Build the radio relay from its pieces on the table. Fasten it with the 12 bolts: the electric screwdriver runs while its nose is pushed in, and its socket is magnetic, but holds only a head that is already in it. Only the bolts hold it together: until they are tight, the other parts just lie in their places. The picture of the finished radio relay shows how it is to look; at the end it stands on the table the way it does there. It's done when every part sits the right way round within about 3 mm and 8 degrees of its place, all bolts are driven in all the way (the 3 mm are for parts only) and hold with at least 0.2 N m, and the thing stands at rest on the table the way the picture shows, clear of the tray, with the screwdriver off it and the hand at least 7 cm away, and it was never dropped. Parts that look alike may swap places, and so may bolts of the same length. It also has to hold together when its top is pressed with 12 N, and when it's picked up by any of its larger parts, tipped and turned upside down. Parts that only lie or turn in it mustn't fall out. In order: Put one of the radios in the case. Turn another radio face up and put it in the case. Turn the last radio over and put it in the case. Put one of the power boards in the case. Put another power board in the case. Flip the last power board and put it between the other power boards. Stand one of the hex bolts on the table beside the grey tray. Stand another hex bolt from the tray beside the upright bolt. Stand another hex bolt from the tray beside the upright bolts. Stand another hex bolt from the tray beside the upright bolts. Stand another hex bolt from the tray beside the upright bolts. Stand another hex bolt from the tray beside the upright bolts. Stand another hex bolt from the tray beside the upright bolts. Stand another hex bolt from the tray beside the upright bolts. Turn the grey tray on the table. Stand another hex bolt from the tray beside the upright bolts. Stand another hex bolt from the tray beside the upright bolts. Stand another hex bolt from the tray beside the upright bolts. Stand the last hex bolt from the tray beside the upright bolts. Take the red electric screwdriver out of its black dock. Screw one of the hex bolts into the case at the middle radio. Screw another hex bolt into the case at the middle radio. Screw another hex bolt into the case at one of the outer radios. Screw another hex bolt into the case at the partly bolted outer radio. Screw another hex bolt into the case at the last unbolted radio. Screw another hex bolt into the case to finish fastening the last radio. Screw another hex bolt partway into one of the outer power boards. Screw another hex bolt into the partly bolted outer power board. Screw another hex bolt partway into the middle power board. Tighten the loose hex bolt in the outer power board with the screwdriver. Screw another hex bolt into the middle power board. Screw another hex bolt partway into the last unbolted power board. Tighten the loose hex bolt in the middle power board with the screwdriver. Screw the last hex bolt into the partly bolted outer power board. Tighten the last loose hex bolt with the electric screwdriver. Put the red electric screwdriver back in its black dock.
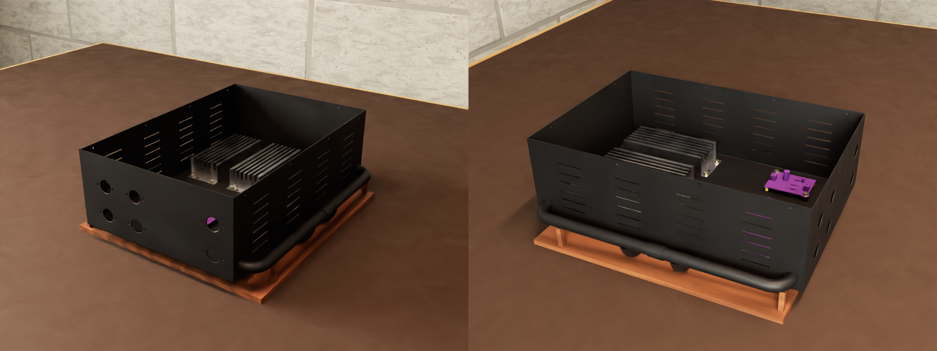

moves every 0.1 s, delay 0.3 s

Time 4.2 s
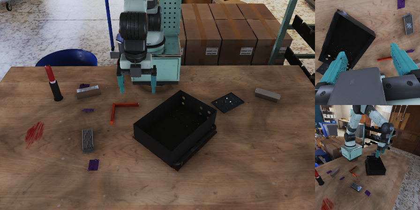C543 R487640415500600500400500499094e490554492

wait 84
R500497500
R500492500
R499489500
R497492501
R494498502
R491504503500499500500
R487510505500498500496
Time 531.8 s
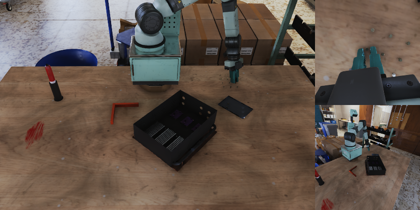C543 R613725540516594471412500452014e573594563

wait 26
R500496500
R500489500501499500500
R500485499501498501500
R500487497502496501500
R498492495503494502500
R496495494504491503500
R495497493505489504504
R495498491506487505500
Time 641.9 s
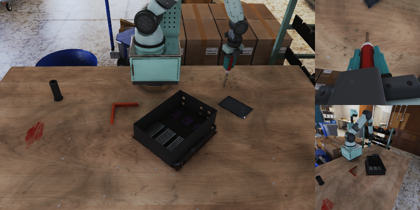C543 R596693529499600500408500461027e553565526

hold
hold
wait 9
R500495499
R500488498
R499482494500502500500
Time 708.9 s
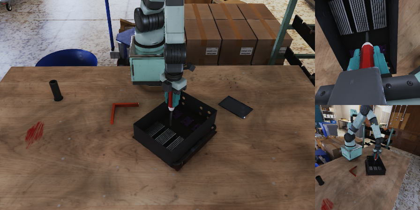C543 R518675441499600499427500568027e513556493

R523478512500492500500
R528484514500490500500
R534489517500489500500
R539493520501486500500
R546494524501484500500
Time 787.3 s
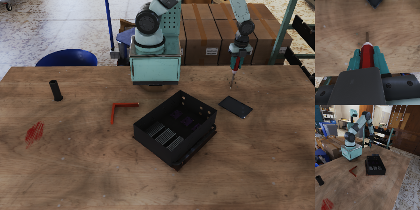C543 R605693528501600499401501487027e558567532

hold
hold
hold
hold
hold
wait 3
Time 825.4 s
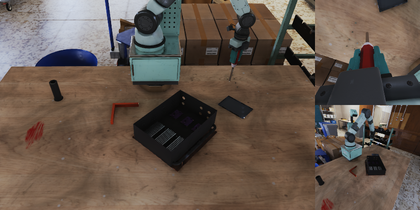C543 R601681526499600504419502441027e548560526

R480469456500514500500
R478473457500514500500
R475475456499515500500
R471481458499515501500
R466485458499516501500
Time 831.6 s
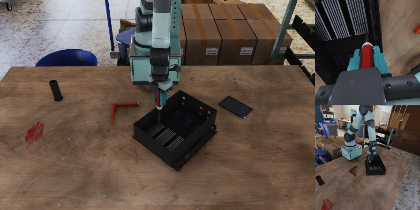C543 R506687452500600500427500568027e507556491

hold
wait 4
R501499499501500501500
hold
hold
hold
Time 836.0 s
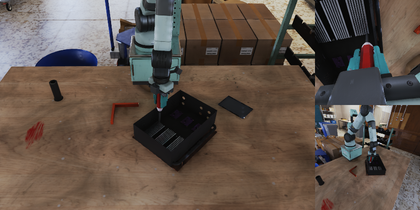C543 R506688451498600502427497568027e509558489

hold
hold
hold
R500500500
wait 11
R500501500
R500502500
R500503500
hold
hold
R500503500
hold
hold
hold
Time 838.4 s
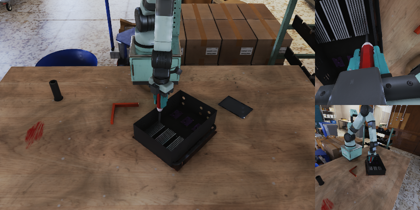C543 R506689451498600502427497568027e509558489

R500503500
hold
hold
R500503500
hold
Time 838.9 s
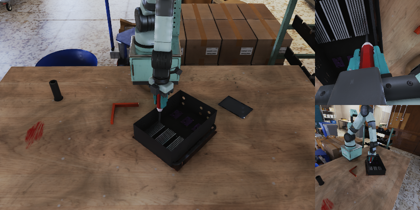C543 R506689451498600502427497568027e509558488

hold
R500503500
hold
hold
R500503500
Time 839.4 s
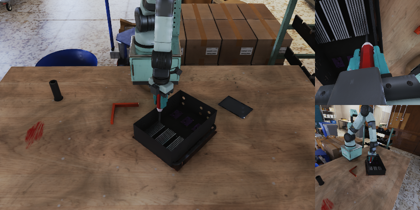C543 R506689451498600502427497568027e509558488

hold
R500504500
hold
R500503500
hold
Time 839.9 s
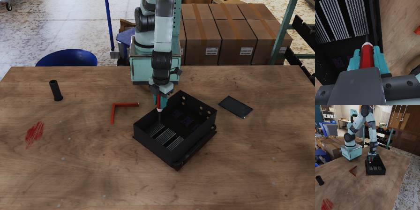C543 R506689451498600502427497568027e509558488

hold
hold
R500503500
hold
R500504500
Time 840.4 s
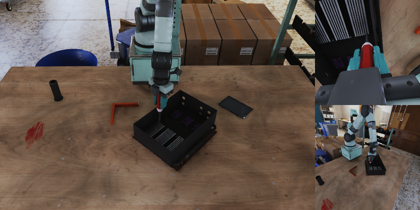C543 R506689451498600502427497568027e509558488

hold
R500503500
hold
hold
hold
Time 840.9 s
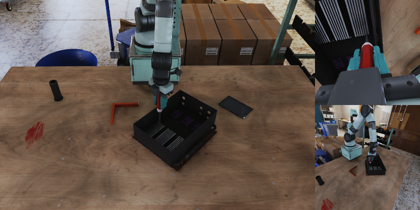C543 R506690451498600502427497568027e509559488

hold
hold
R500503500
hold
hold
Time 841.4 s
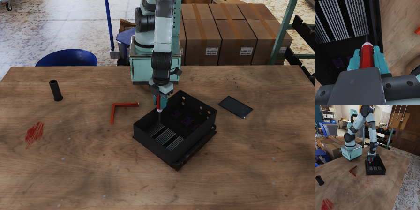C543 R506690451498600502427497568027e509559488

hold
R500502500
R500500500
R500498500
R500496501
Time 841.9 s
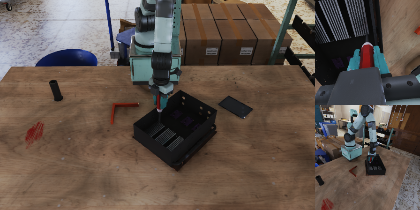C543 R506690451498600502427497568027e509559488

R500495501
R500493500
R500494499
hold
hold
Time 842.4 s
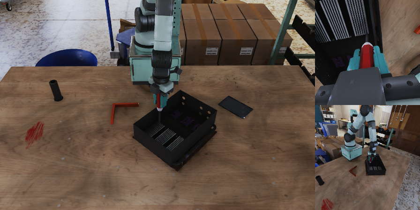C543 R506688452498600502427497568027e509558489

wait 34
R500498500
R500489500
R500477501
R501466500
R501462500
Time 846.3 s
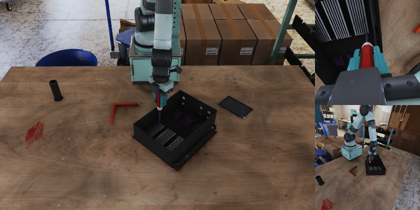C543 R506687451498600502427497568027e509557490

R504463500500499500500
R507466501500498500500
R514471503500495500500
R521475505500493500500
R527481507500491500500
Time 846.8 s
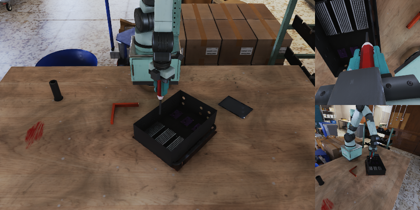C543 R507670452498600502426498567027e507550502

R531487508500489500500
R539492509500487500500
R547493510500486500500
R553493511500484499500
R555494512500483499500
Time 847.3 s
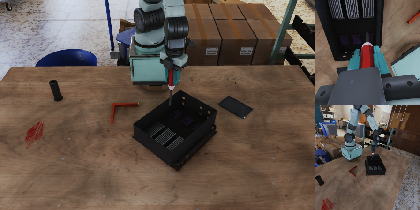C543 R519660455498600501417498556027e507546512

R554495516500482499500
R552496520500482500500
R549497526500482500500
R547498531500483499500
R543499535500483499500
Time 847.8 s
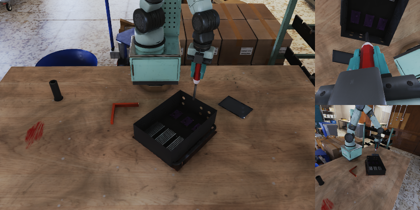C543 R546657461498600500404498529027e514546514

R541499537500483499500
R541499539500484500500
R542500541500484500500
R540502542500484500500
R538503543501483499500
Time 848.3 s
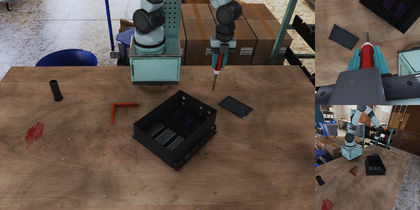C543 R569656478499600499400499498027e520547518

R532507543501484499500
R528512545500484499500
R523517547500485500500
R520520549500485500500
R517522549500486499500e520510504
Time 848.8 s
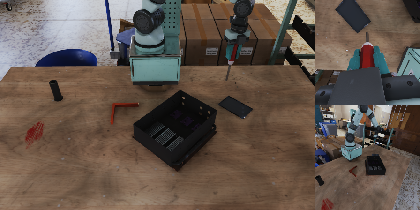C543 R588659500499600500404499470027e528549522

R516523549500486499500
R516525549501487500500
R515526549501487500500
R513525545500487500500
R512522540500488499500
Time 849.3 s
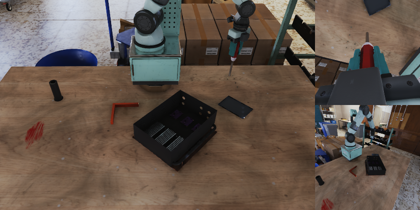C543 R598670525500600499415499447027e539554526

R511520534500490499500
R510517526501493500500
R508516519501494500500
R505515512500496500500
R502515506
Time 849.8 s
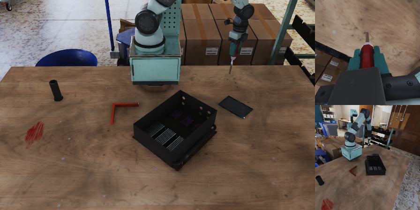C543 R605682545500600499428500431027e551561533

R501516502
R500511499
R500504499
hold
hold
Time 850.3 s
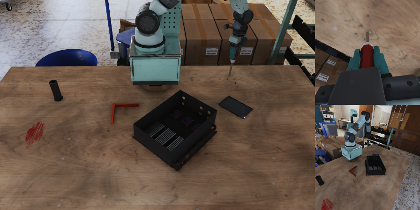C543 R607691550500600500431500428027e558567536

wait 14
R499500499
R497500498
R495500497
R495500497
R496500497
hold
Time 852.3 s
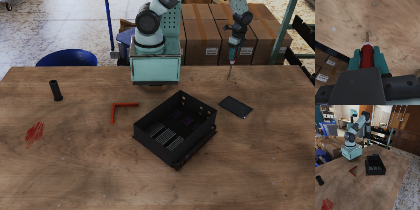C543 R606691549500600500431500428027e558568536

hold
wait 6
R502499500500500501500
R503500500500500502500
hold
hold
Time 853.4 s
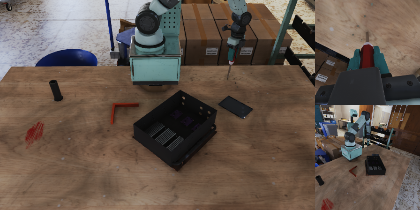C543 R604691548500600500431500428027e558567535

R500499500
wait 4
R500499501499500500500
R501499501498500501500
R501499502
hold
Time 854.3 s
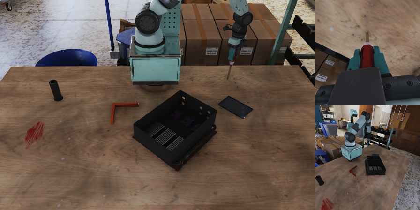C543 R605691548498600500431498428027e558568535

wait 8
R500500500
hold
hold
R500500500
R500501500
hold
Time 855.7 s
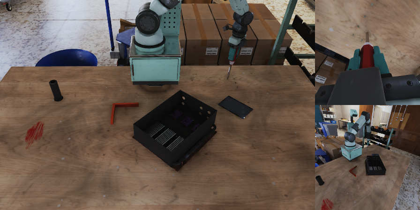C543 R605692549497600498431497428027e559568537

hold
R500500500
hold
hold
R500500500
hold
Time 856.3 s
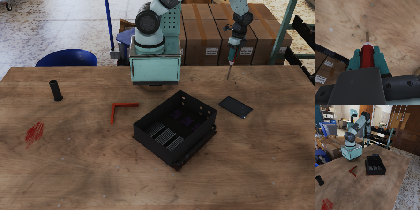C543 R605692549497600498431497428027e559568537

hold
R500500500
hold
R500500500
R500500500
hold
R500500500
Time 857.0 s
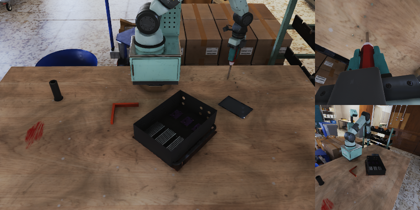C543 R605693549497600498431497428027e559569537

hold
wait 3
Re500499510
hold
hold
hold
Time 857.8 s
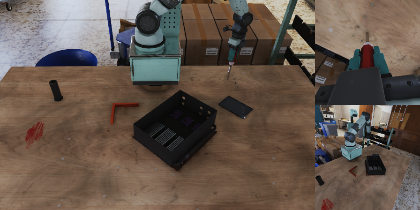C543 R605693549497600498431497428027e560569537

hold
hold
hold
hold
hold
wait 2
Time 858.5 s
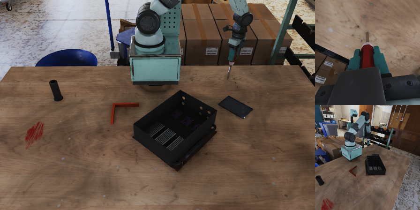C543 R605693549497600498431497428027e559569539

hold
hold
hold
hold
hold
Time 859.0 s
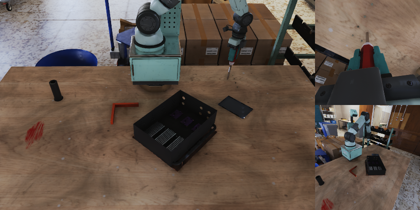C543 R605693549497600498431497428027e559569539

hold
hold
hold
hold
hold
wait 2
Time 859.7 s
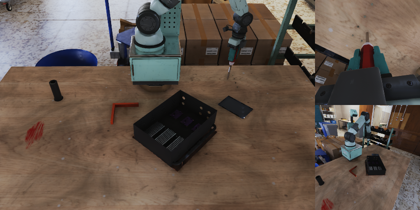C543 R605693549497600498431497428027e559569539

hold
hold
hold
hold
hold
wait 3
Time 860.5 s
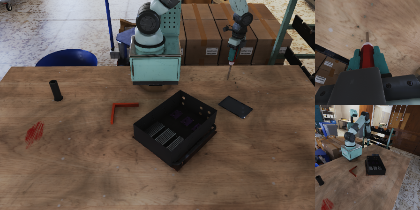C543 R605693549497600498431497428027e559569539

hold
hold
hold
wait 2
R500494499
R500487497500501500500
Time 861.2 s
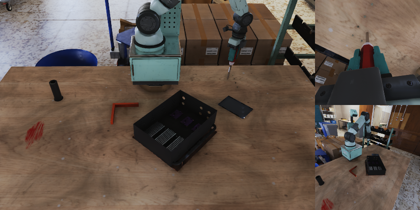C543 R605693549497600498431497428027e559569539

R498482492500503500500
R495482486500504500500
R491480479500506500500
R489478473500509500500
R487475466500512500500e477483479
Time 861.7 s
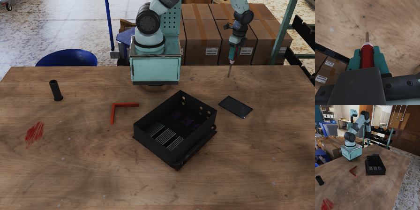C543 R605689547497600498430496429027e557566538

R486472461500513500500e473483473
R484470459500513500500
R483468457500515500500e467482482
R481468457500515500500
R480469457500515500500
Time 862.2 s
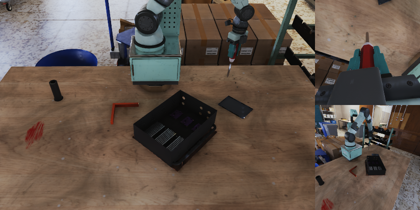C543 R599677533497600498419497441027e546558529

R478472457500516500500
R475476457500517500500
R469482456499518499500
R464487458499519499500
R461492460500520500500
